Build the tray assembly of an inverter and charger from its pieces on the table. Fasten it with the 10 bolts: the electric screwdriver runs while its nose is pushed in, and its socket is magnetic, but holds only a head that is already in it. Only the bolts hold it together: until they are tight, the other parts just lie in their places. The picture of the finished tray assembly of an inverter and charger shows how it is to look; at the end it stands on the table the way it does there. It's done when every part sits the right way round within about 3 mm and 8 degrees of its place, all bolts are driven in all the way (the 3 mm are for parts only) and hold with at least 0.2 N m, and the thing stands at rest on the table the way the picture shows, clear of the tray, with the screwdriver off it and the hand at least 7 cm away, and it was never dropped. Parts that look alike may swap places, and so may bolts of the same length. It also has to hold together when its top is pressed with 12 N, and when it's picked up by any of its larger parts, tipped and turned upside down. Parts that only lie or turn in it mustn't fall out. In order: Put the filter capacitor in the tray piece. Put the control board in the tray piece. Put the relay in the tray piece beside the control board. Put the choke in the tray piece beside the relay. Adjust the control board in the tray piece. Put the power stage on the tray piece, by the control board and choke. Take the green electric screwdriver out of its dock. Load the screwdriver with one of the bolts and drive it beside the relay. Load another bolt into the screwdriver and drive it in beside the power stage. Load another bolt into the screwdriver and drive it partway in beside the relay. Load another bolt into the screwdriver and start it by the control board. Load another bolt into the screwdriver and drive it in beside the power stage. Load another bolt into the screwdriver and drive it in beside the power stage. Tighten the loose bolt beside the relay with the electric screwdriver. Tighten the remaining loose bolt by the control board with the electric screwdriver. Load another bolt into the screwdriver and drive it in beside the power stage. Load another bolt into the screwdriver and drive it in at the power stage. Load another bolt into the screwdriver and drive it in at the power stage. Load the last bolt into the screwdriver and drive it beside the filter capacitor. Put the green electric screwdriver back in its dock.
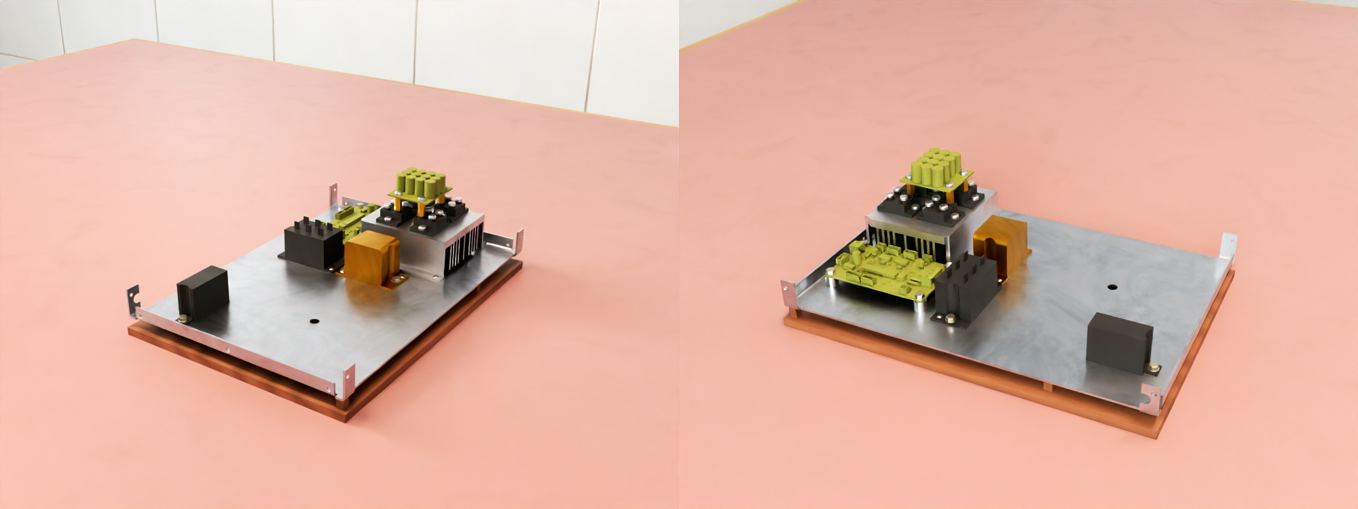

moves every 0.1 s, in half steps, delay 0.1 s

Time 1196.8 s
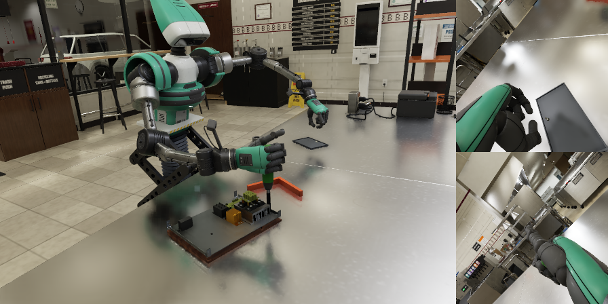C518 R534567466588497548547488413000t565595580i522542574m505540574r489539573l471545575e428578530 L596600623500600500452500588004t517466606i518439608m507457574r490460566l479461559e538521706

hold
hold
R502512500
hold
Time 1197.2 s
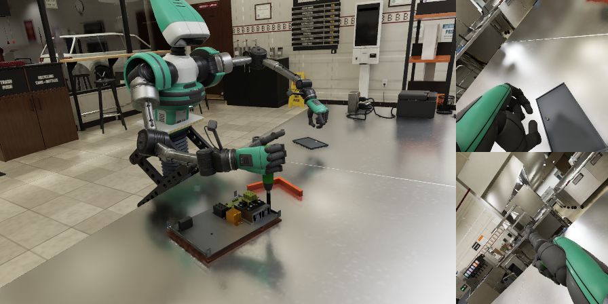C518 R534567466588498548547488413000t565595580i522542574m505540574r489539573l471545575e428578530 L596600623500600500453500588004t517466606i518439608m507457574r490460566l479461559e538521706

hold
hold
R500512500
hold
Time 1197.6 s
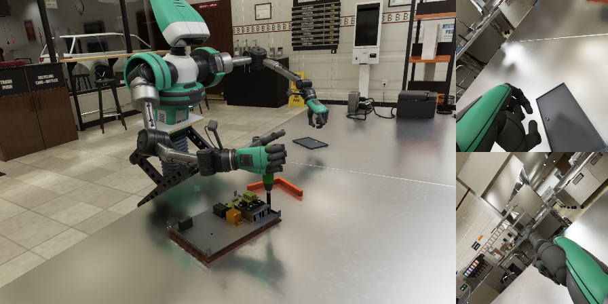C518 R534568466588498548547488413000t566595580i522542574m505540574r489539573l471545575e428578530 L596600623500600500453500588004t517466606i518439608m507457574r490460566l479461559e538521706

R500512500
hold
hold
hold
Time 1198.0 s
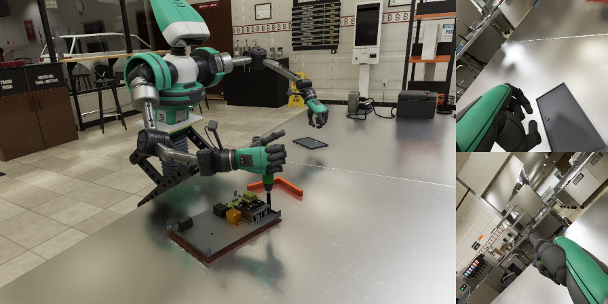C518 R534568466588498548547488413000t566595580i522542574m505540574r489539573l471545575e428578530 L596600623500600500453500588004t517466606i518439608m507457574r490460566l479461559e538521706

hold
hold
hold
hold
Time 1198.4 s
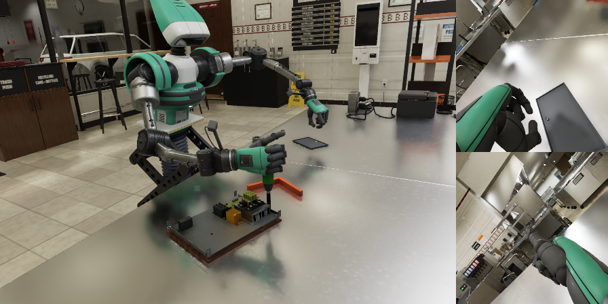C518 R534568466588498548547488413000t565595580i522542574m505540574r489539573l471545575e428578530 L596600623500600500453500588004t517466606i518439608m507457574r490460566l479461559e538521706

R500512498
hold
R500512500
R500512500
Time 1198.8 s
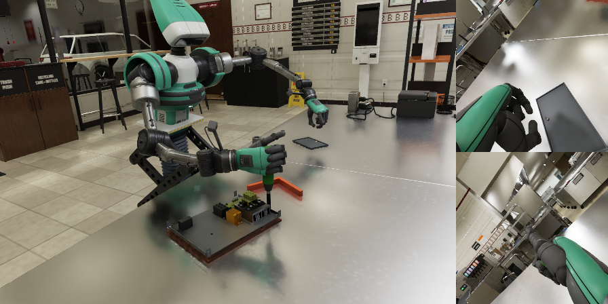C518 R534568466588498548547488413000t566595580i522542574m505540574r489539573l471545575e428578530 L596600623500600500452500588004t517466606i518439608m507457574r490460566l479461559e538521706

hold
R500512500
hold
hold
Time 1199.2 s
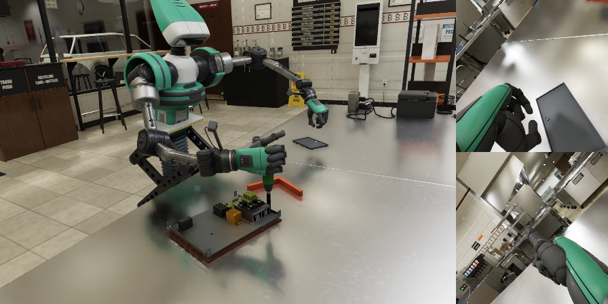C518 R534568466588498548547488413000t566595580i522542574m505540574r489539573l471545575e428578530 L596600623500600500452500588004t517466606i518439608m507457574r490460566l479461559e538521706

R502512500
hold
hold
hold
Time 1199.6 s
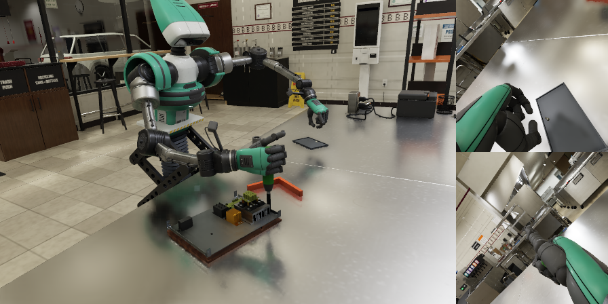C518 R534568466588498548547488413000t566595580i522542574m505540574r489539573l471545575e428578530 L596600623500600500453500588004t517466606i518439608m507457574r490460566l479461559e538521706

hold
hold
Rm500502496r500501497
Ri500501496
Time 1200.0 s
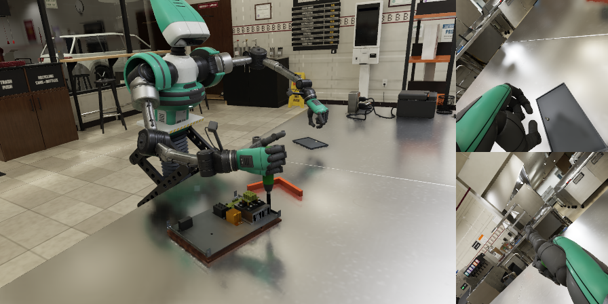C518 R534568466588498548548488413000t566595580i522542574m505540574r489539573l471545575e428578530 L596600623500600500453500588004t517466606i518439608m507457574r490460566l479461559e538521706

hold
hold
R500510498
R498504498
R497498495
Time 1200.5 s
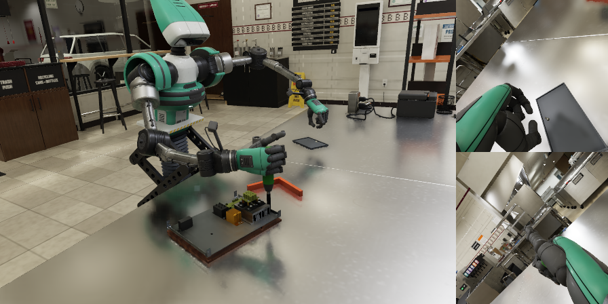C518 R534568466588498548547488413000t566595580i522542574m505540574r489539573l471545575e428578530 L596600623500600500452500588004t517466606i518439608m507457574r490460566l479461559e538521706

R497494495
R497494495
hold
hold
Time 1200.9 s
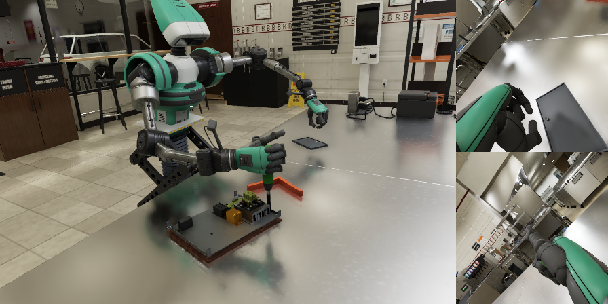C518 R534567465588496548547489412000t566595580i522542574m505540574r489539573l471545575e428578529 L597600623500600500452500588004t517466606i518439608m507457574r490460566l479461559e538521706

hold
hold
hold
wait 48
L500500500500496500500i500501500
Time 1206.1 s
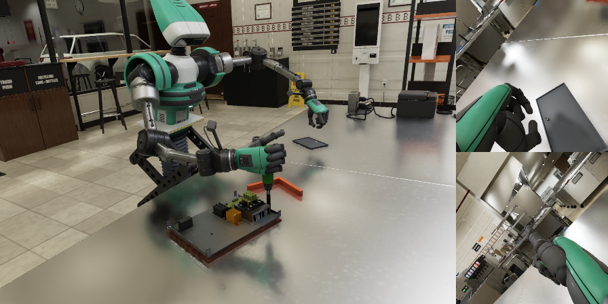C518 R534567465588496548547489412000t566595580i522542574m505540574r489539573l471545575e428578530 L597600623500600500453500588004t517466606i518439608m507457574r490460566l479461559e538521706

L500502500500488500500
L498506500500476500500t500499499i500501499e499502504
Re500500500 L498512502500462500500t501496498i501504498m500500499r500500498l500500499e499510506
L497518504502446500500t501492496i501507496m500500497r500500497l500500497e499520506
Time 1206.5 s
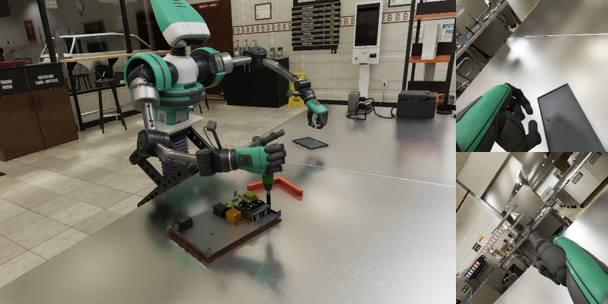C518 R534567465588496548547489412000t566595580i522542574m505540574r489539573l471545575e428579529 L596602623500600500439500579001t518465605i519441607m507457574r490460566l479461559e538522707

L500516500500434500500t502487494i502511494m500500497
L498522502500428500500t501489495i501509495m500500497r500500497l501499498
L500516498498428498500t501489495i502509496m500500497r500500497l501499498
L498518498500432498500t501491495m500500497l501499498
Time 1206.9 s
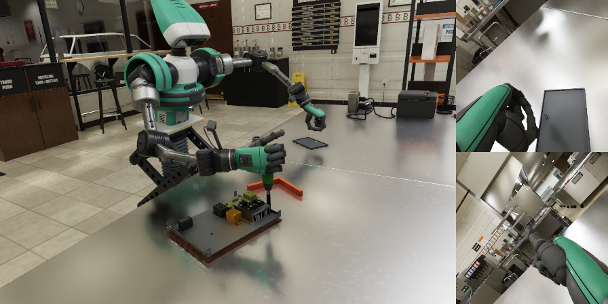C518 R534567465588496548547489412000t566595580i522542574m505540573r489539573l471545575e428579529 L596606623500600500409500541000t518458603i519447604m507457570r490459562l479460556e539525705

L498518500500438500500t502486492i503512494m500500497r500500497l500500498
L498514500500450500500t502485491i503514492m500500497l500500498
L498510502500466500500t502484490m500500497r500499497l500500498
L498504500502480500500t502483489i503515491m500500497l500499498
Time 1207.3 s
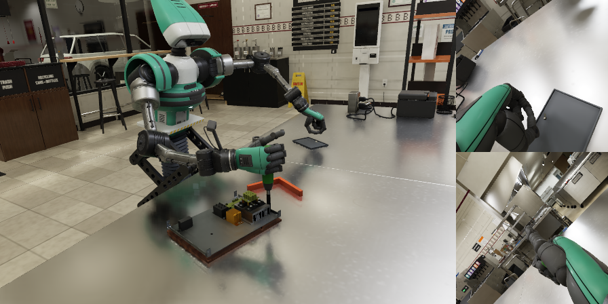C518 R534567465588496548547489412000t566595580i522542574m505540573r489539573l471545575e428579529 L596609623500600499400500506000t518458605i519448606m507456566r491459558l479459553e542527699

L500502502i503515490m500499498r499499498
L500500500m500499498l500499499
Lt502483488i503516489r499499499
Lm500499499
Li503516489r500498499
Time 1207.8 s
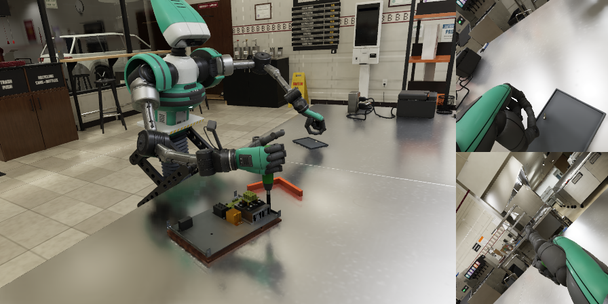C518 R534567465588496548547489412000t566595580i522542574m505540573r489539573l471545575e428579529 L596609623500600500400500502000t518457606i519448607m507455563r490457556l478458551e542527697

Lt502482488r500499499
hold
hold
Lt503482487i504517488
hold
hold
Li504517488
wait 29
L500502498t502485490i503514491m500499498r500499498l500499498
L502510492t501490493i502510494m500499497
L504518489t500494496i501506497r500499498
L504522489t500499499i500501500r500499498l500499499
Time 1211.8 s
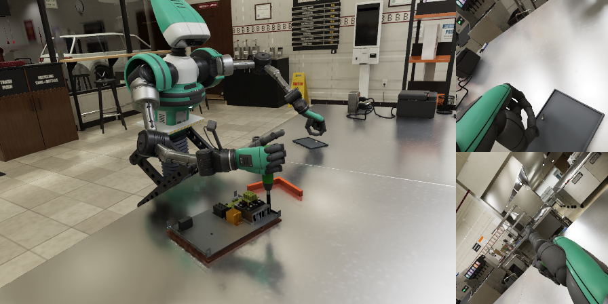C518 R534567465588496548547489412000t566595580i522542574m505540573r489539573l471545575e428579529 L597612621500600500400500502000t518458606i519448607m507454560r490456554l478457549e543528696

L504520491m500501503r500500502l500501502
L501514496m500502506r500502504l501502504
L500512500m500502506r500502505l501503505
L498510500m499501505r500501504
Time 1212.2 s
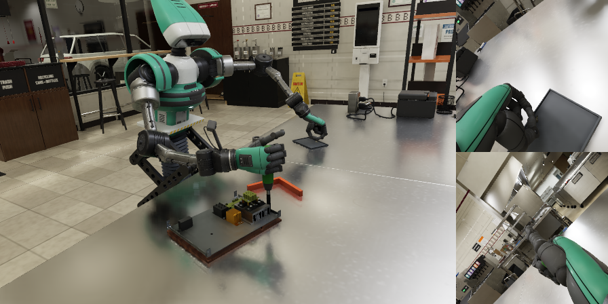C518 R534567465588496548547489412000t566595580i522542574m505540573r489539573l471545575e428579529 L597615621500600500400500502000t518459606i519447608m507456566r490458558l478460553e543530694

L495506497r500501503l501501502
L492502498m500500502
L490502498l500500501
L490502498m500500501r500500501l500500501
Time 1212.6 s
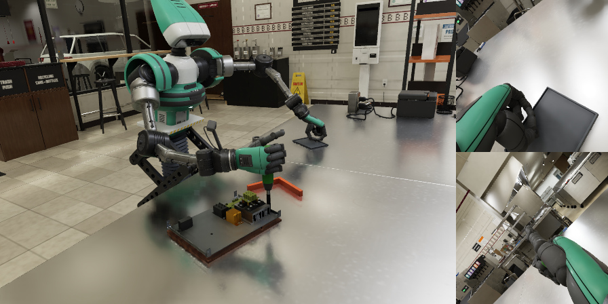C518 R534567465588496548547489412000t566595580i522542574m505540573r489539573l471545575e428579529 L596616620500600500400500502000t518458606i519447608m507456568r490459561l479460555e543530693

L488502498
L486502499
L482502498
L480502498
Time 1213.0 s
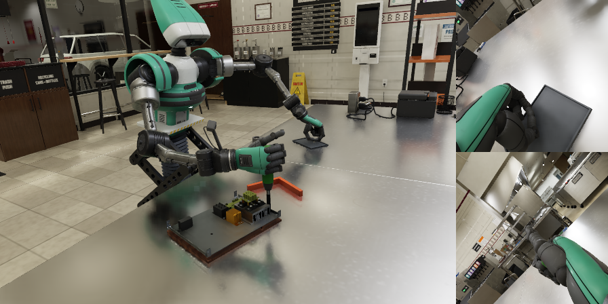C518 R534567466588496548547489412000t566595580i522542574m505540573r489539573l471545575e428579529 L593616620500600500400500503000t518458606i519447608m506456568r490459561l479460556e543530694

L484500499t500499500m500500501
L486496499t500501500i500500499m500500502r500500502l500500502
L491488502t500505501i499495500m500499503r500501503l501501503
L496474507t500506500i499494500m500499503r500502503e496484511
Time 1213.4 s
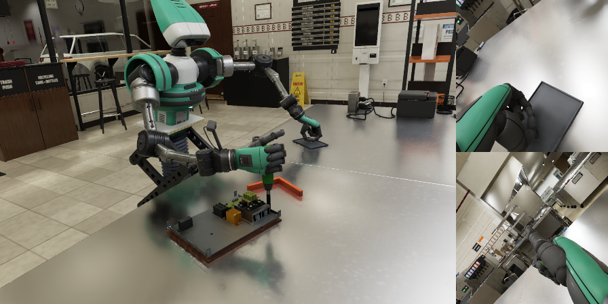C518 R534567465588496548547489412000t566595580i522542574m505540573r489539573l471545575e428579529 L590614620500600500400500502000t517461606i519444608m506456571r490460564l479461558e543530695

L500468510t500505500m500500502r500500502l500500502
L502470513t500504500i500497500m500500502r500500502
L500484512i500498500l500500501
L501490506m500500502
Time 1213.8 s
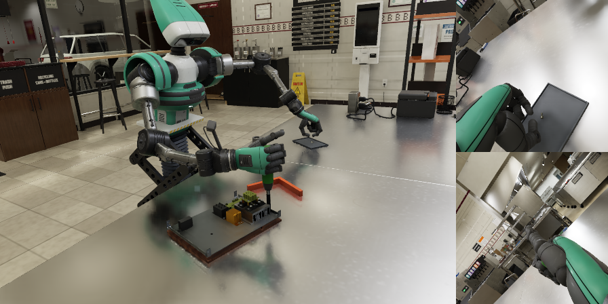C518 R534567466588496548547489412000t566595580i522542574m505540573r489539573l471545575e428578530 L590609622500600500400500502003t517466606i518440608m506456573r490460566l479461559e542527698

hold
hold
hold
hold
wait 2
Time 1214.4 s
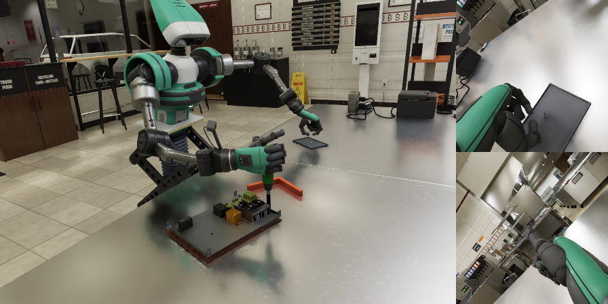C518 R534567465588496548547489412000t566595580i522542574m505540573r489539573l471545575e428578530 L590609622500600500400500502004t517466606i518440608m506456574r490460566l479461560e542527698

hold
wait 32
L500498500500498500500
L500498500500492500500
L498500500500482500500
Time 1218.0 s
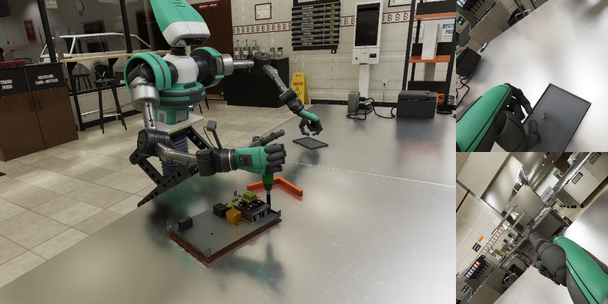C518 R534567465588496548547489412000t566595580i522542574m505540573r489539573l471545575e428578530 L590609622500600500400500500004t517466606i518440608m506456574r490460566l479461560e542527698

L496500497500468500500
L497500495500454500500
L497500495500442500500e513504447
L497500495500436500500
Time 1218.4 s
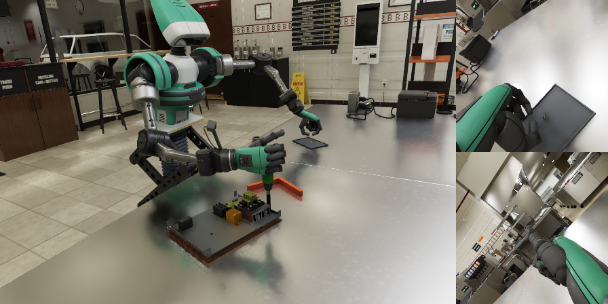C518 R534567466588496548547489412000t566595580i522542574m505540573r489539573l471545575e428578530 L590609621500600500405499470004t517466606i518440608m506456574r490460566l479461560e544529691

L497498495500432500500
L497498495500430500500
L496500497502430500500e505512436
L495500495502434500500
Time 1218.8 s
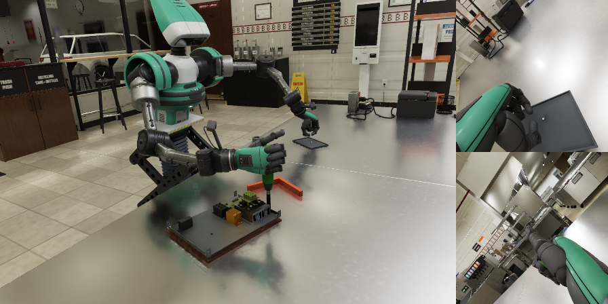C518 R534567466588496548547489412000t566595580i522542574m505540573r489539573l471545575e428578530 L589609620500600499431499428004t517466606i518440608m506456574r490460566l479461560e546531678

L497498495502442500500
L497498495500452500500
L498500498500466500500
L498502500500480500500
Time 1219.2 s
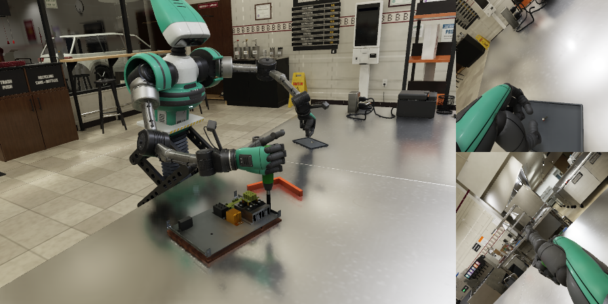C518 R534567465588496548547489412000t566595580i522542574m505540573r489539573l471545575e428578530 L589609619500600500458500409004t517466606i518440608m506456574r490460566l479461560e546534670

hold
hold
hold
hold
hold
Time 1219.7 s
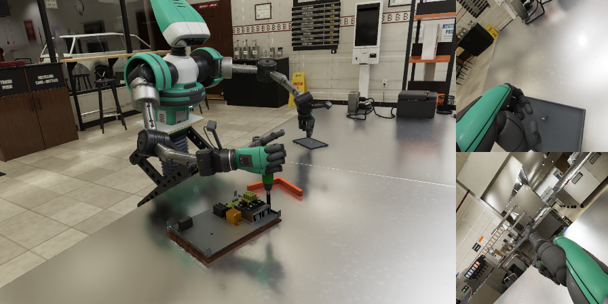C518 R534567465588496548547489412000t566595580i522542574m505540573r489539573l471545575e428578530 L589609619500600500463500407004t517466606i518439608m506456574r490460566l479461560e545535669

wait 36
R500494502 L502504498
R500490502 L507508497500502500500
R500484500 L511516496500504500500
R500480500 L513522497500506500500
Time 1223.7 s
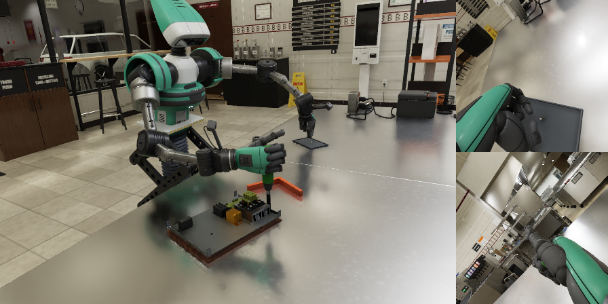C518 R534565465588495548547489412000t566595580i522542574m505540573r489538572l471545575e428578529 L590612619500600500462500408004t517466606i518439608m506456574r490460566l479461560e545536668

R500484502 L511524496500506500500
L507520497
L502514498
L500508500
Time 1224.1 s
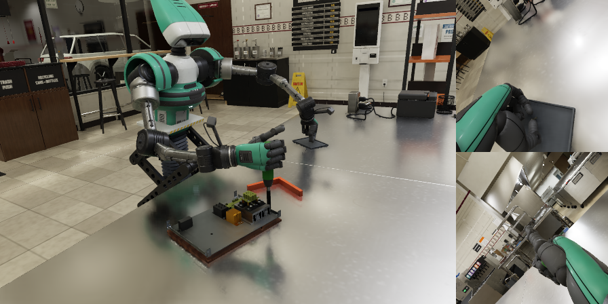C518 R534564466588496548547489412000t566595580i522542574m505540573r489538572l471545575e427578529 L592616618499600500460500408004t517466606i518439608m506456574r490460566l479461560e545538666

L500504502
hold
hold
L500498500
hold
